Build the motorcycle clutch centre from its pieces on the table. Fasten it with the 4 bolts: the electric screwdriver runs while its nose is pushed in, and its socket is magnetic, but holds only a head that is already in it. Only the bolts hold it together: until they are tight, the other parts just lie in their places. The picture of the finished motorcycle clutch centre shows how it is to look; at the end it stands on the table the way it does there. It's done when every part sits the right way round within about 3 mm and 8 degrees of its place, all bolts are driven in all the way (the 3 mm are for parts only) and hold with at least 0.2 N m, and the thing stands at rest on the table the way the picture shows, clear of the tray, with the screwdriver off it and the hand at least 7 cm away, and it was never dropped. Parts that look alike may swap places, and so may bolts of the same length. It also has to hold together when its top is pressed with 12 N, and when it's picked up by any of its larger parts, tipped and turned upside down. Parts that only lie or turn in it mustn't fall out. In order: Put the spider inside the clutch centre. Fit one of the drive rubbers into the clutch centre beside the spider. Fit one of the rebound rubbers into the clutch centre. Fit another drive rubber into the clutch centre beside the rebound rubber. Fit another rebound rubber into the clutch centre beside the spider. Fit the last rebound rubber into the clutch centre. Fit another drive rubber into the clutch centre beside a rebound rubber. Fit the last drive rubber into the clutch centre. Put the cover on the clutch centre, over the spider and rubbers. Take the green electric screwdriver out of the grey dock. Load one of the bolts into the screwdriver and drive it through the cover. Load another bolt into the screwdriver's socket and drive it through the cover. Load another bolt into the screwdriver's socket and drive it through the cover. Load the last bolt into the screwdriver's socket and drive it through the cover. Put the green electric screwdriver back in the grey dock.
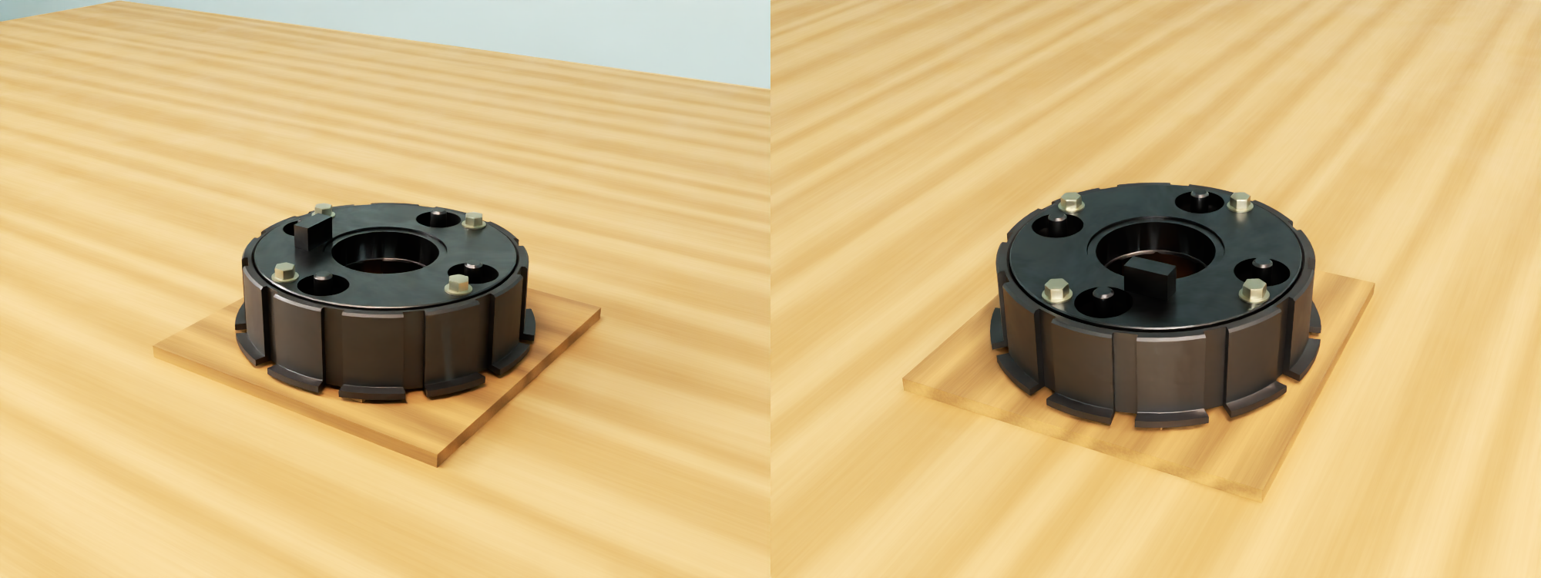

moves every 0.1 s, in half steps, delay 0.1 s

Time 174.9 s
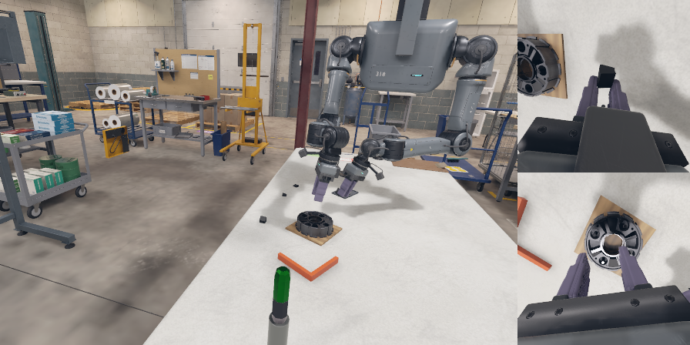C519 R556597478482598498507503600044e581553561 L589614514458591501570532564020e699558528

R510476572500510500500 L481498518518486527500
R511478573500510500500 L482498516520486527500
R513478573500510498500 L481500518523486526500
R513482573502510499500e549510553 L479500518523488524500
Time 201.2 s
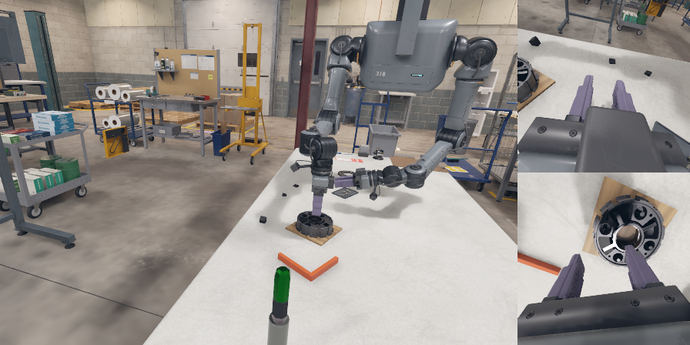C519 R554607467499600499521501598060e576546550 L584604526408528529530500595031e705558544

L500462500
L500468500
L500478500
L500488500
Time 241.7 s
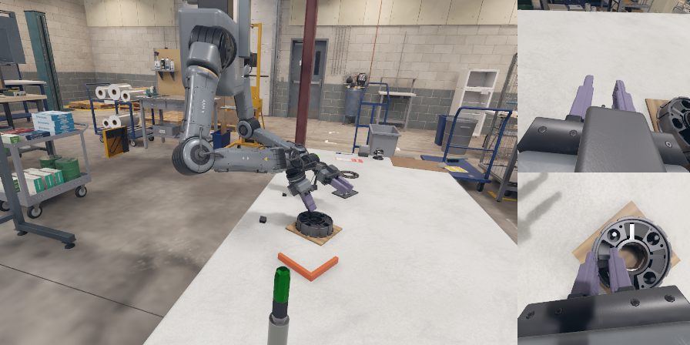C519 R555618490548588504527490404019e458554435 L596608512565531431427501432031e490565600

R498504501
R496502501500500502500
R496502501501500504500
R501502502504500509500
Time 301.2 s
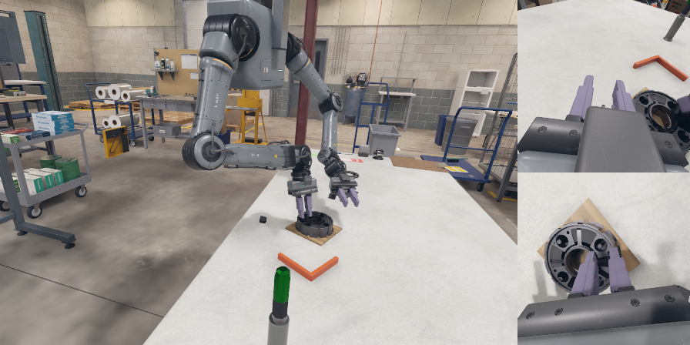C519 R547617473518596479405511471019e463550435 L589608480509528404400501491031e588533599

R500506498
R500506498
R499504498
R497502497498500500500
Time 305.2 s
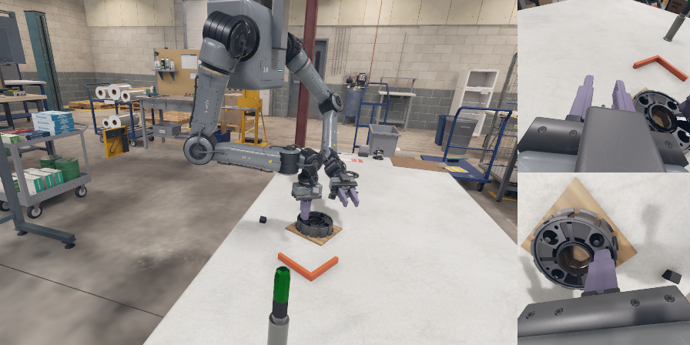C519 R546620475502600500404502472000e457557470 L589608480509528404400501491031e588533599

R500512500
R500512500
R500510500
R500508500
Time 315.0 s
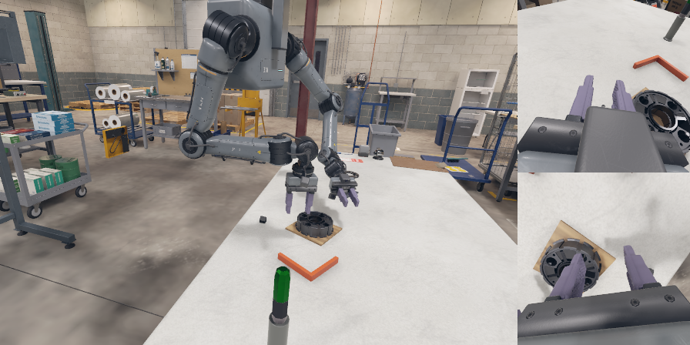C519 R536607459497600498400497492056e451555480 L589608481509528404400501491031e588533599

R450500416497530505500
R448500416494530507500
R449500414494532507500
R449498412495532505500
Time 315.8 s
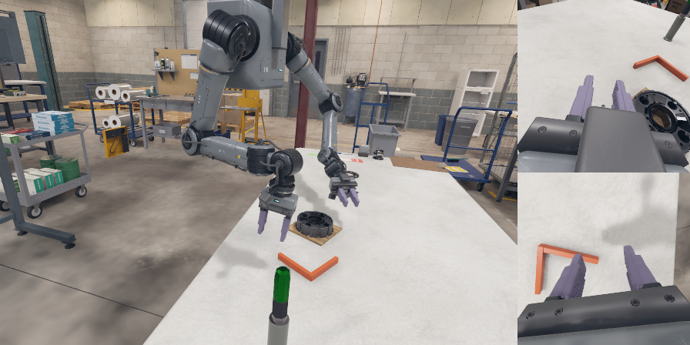C519 R511606419486599496410489541056e453554482 L589608481509528404400501491031e588533599

R449498412492532506500
R451500414492532506500
R449502414490530506500
R447502411491530504500
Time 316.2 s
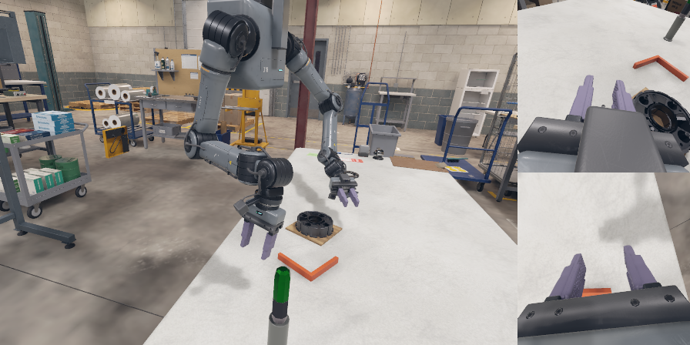C519 R501606402481598494421488560056e455556477 L589608481509528404400501491031e588533599

R447500411491530504500
R449500414490530506500
R447500413490530506500
R447502413490530506500
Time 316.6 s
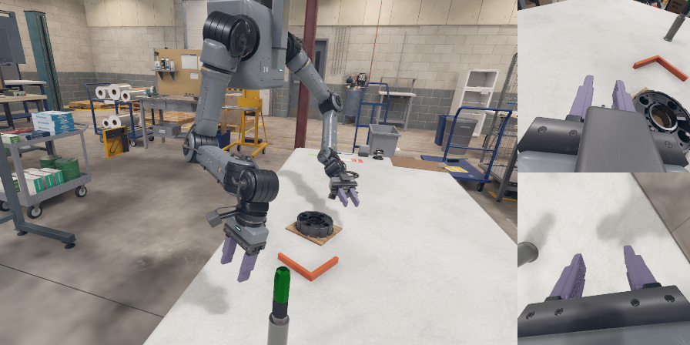C519 R488607380476597493440491579056e457556463 L589608481509528404400501491031e588533599

R449502412488530505500
R449498412489530504500
R449496414489528504500
R450498416489528504500
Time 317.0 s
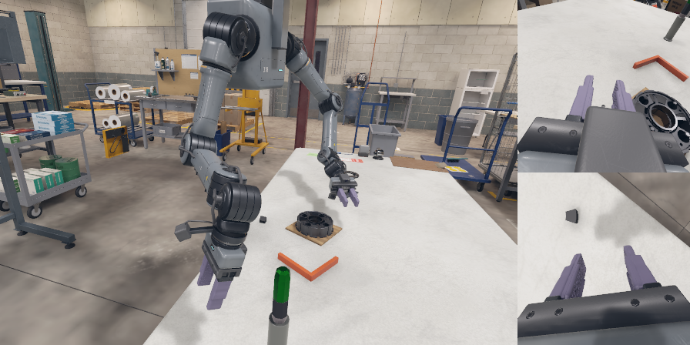C519 R476607361471595492459495591056e458554449 L589608480509528404400501491031e588533599

R454504425491526504500
R461510437491520504500
R471516456493514503500
R482522473495510503500
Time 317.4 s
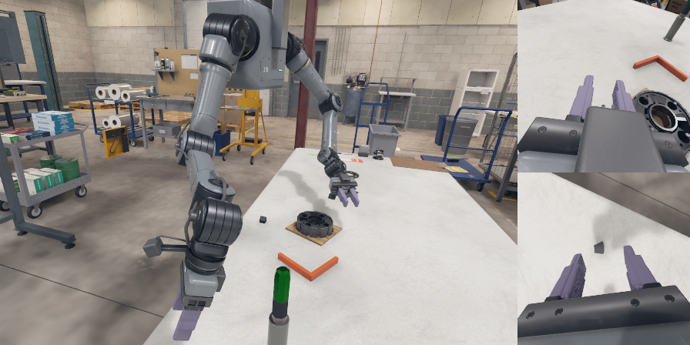C519 R468609347467594491475500597056e459550438 L589608480509528404400501491031e588533599

R491524486
R497524495498502500500
R500520500
R500514502
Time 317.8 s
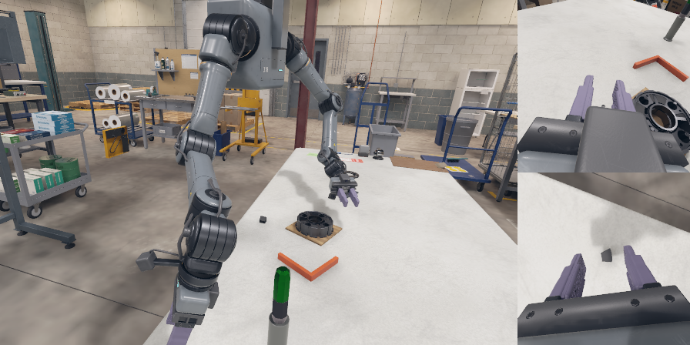C519 R466614346466594491478501597056e460550436 L589608481509528404400501491031e588533599

R500506500
hold
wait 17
R500502500
R500506502500500500476
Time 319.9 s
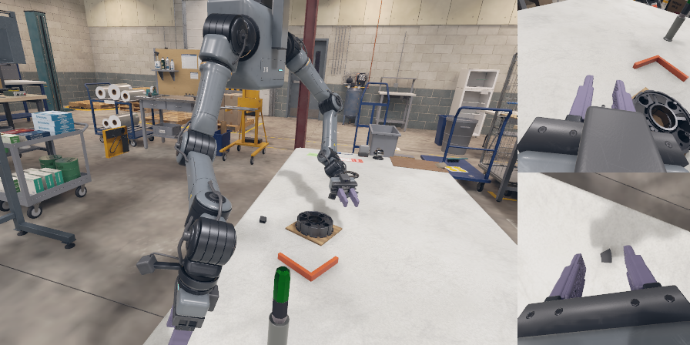C519 R466615346467594491477502597056e460550436 L589608480509528404400501491031e588533599

R501512502500502500500
R502518500
R502524499500504500500
R504528499
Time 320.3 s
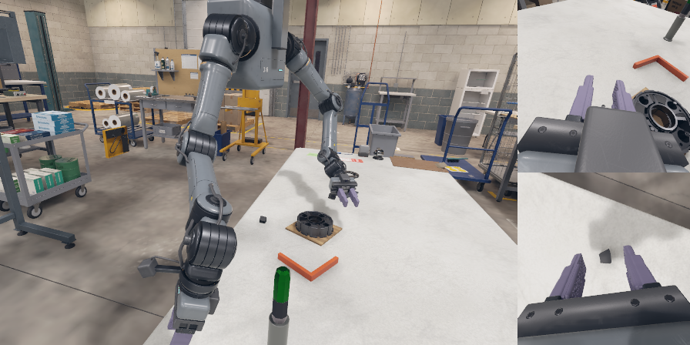C519 R466617346466594491478501598050e461550436 L589608481509528404400501491031e588533599

R504530501500502500500
R501528502498502500500
R500524502498502500500e513502499
R500522502
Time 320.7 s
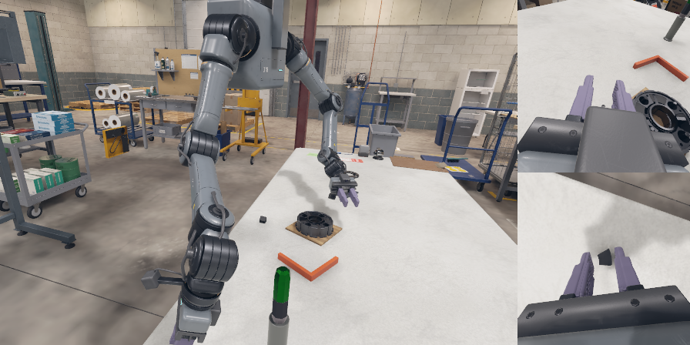C519 R467624346466594492481502598032e463549434 L589608480509528404400501491031e588533599

R502518500
R500512500
R500508500
R500506500
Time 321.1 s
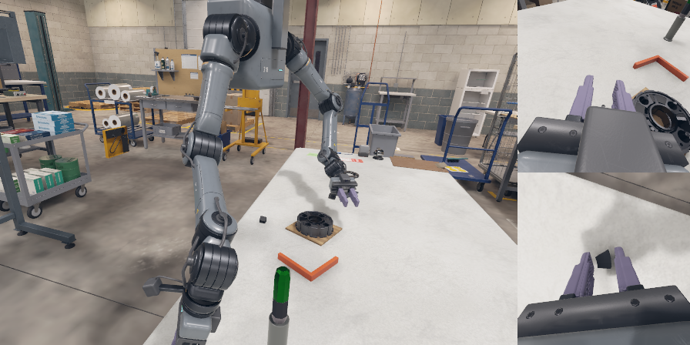C519 R467627346466594492481502598032e465549434 L589608481509528404400501491031e588533599

R500504500
hold
R500500500
hold
hold
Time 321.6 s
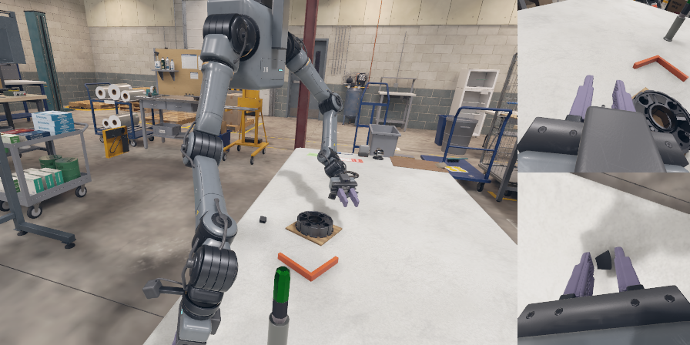C519 R467628346466594491481502598032e465549434 L589608480509528404400501491031e588533599

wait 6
R500500500500500500480
hold
hold
hold
hold
hold
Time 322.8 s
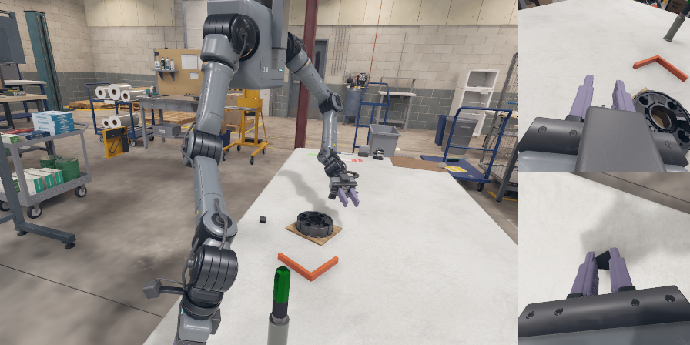C519 R467628346466594491481502598020e465549434 L589608480509528404400501491031e588533599

R500498500
R500494500
R500486500500500500490
R500474500
R500462500
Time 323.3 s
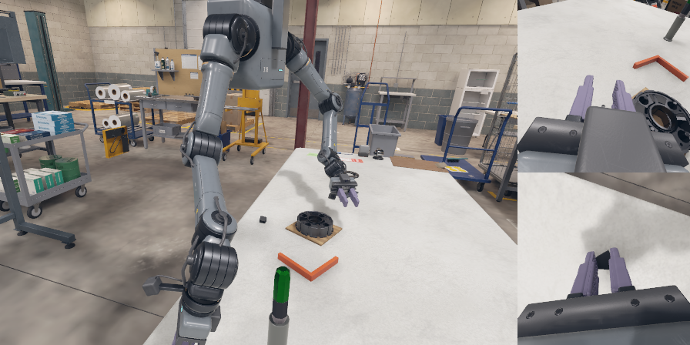C519 R467626346466594491481502598020e465549434 L589608481509528404400501491031e588533599

R500450500
R500444500
R500450500
R498460500
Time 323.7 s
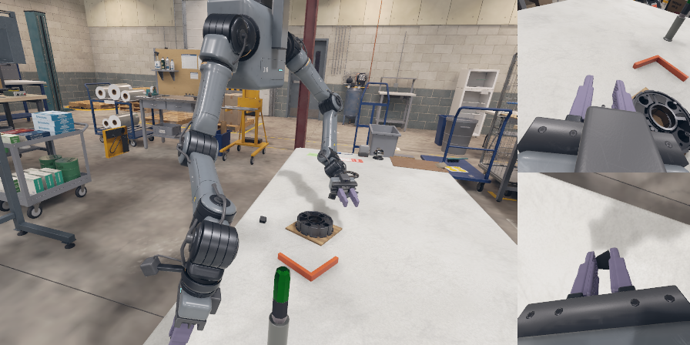C519 R467615346466594491481502598020e462550436 L589608480509528404400501491031e588533599

R500472500
R500482500
hold
hold
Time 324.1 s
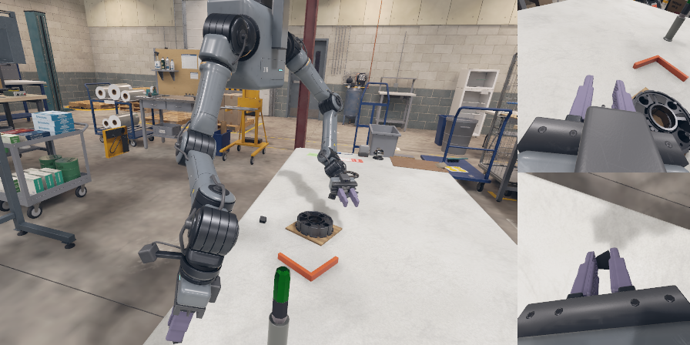C519 R467610346466594491481502598020e460550436 L589608480509528404400501491031e588533599

hold
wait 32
B495504500
B484512500
B472521500
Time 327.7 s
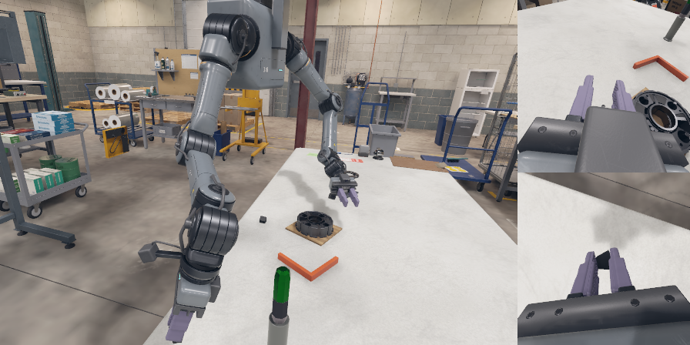C519 R467609347466594491481502598020e458550439 L589608481509527404400502491031e586533602

B463527499
B462528499
B468523500
B480515500
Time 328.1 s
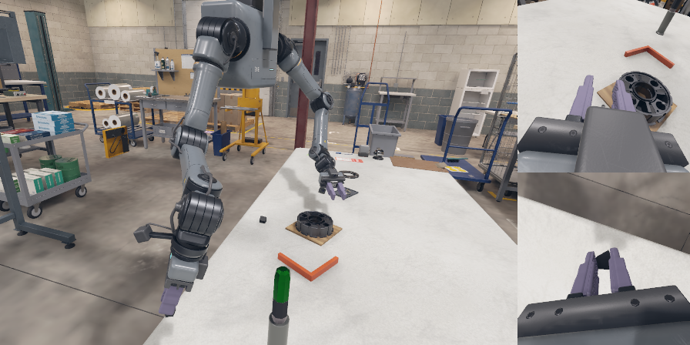C519 R456610365466594492481502598020e449550457 L579608499509528404400501491031e577533618

hold
hold
hold
hold
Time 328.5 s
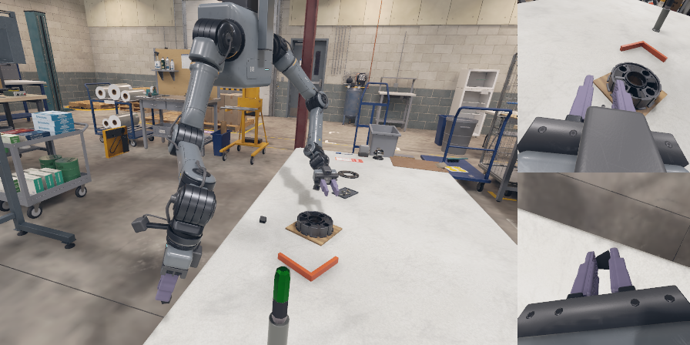C519 R455610368466594491481502598020e448550458 L577608502509527404400501491031e576533620

hold
hold
hold
hold
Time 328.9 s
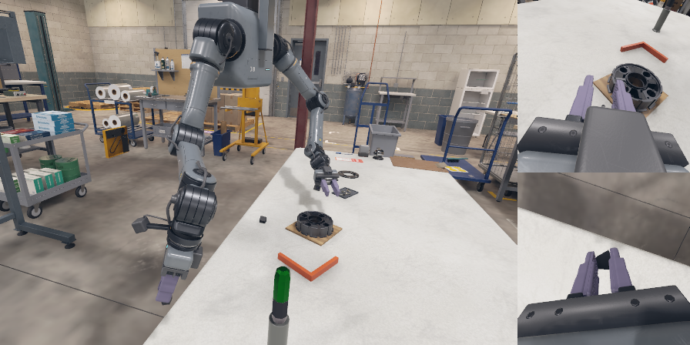C519 R455610368466594492481502598020e448550458 L577608502509528404400501491031e576533620

hold
hold
hold
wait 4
R504500507500498500500
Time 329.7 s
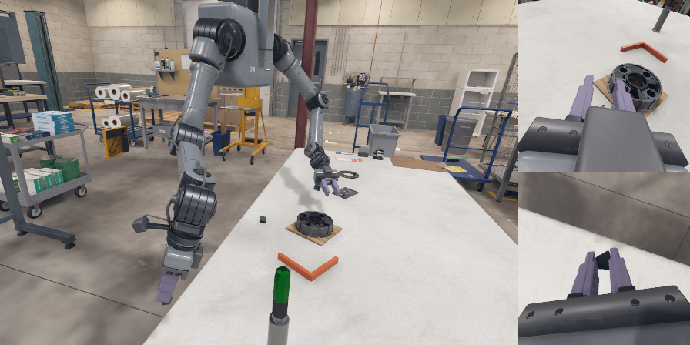C519 R455610368466594492481502598020e448550458 L577608502509528404400501491031e576533620

R513500515500496500500
R524500530500492498500
R533498543500488498500
R544500556502484499500
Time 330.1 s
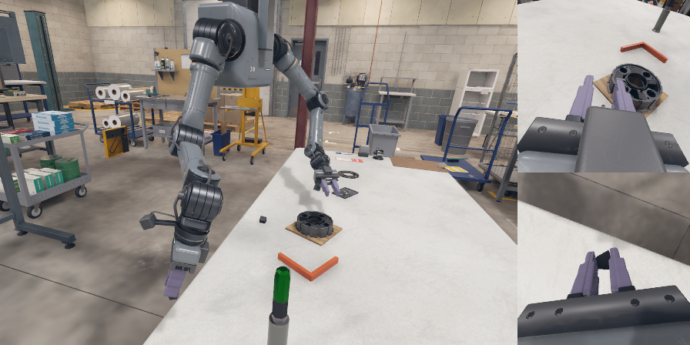C519 R460609374468594489475502597020e447552464 L577608502509528404400501491031e576533620

R552502566502480499500
R559500572500478498500
R560500574501476496500
R562498576503476497500
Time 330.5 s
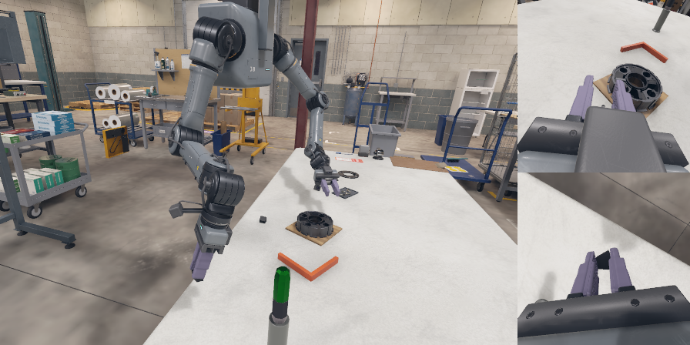C519 R472609389471595485460502591020e443554475 L577608502509528404400501491031e576533620

R564496577502478499500
R564498577500478498500
R564502577500476498500
R564502577500476498500
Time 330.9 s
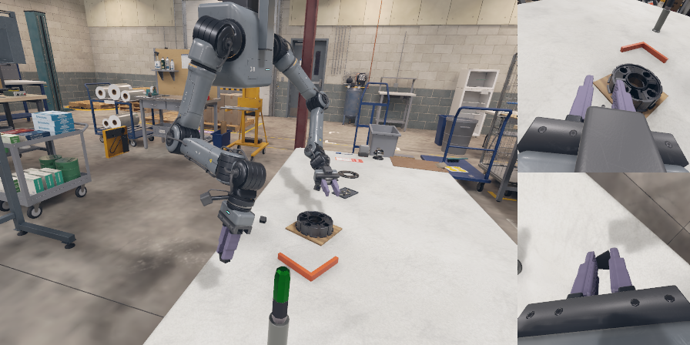C519 R485609404475595481446503584020e439554481 L577608502509528404400501491031e576533620

R562500576500476500500
R560498578500478500500
R560498578500478500500
R562498578500476500500
